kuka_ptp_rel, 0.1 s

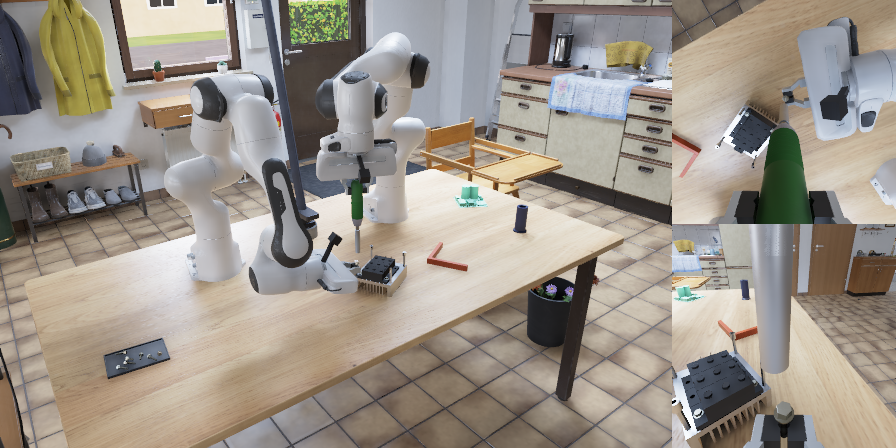R joints 12 24 -8 139 103 82 18, 517 -142 141, 18 98 -13, 98 -18 0, 4. L joints 25 23 27 85 -11 74 28, 517 -129 366, 0 0 -100, -42 -91 0, 30. Camera 1548 -870 845, -76 50 -41, 56 83 -3

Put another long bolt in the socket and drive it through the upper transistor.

R: GRIP(4.4)
L: PTP_REL {A1 0.08, A2 0.26, A3 -0.07, A4 0.36, A5 -0.12, A6 -0.59, A7 0.12}
L: GRIP(0.2)
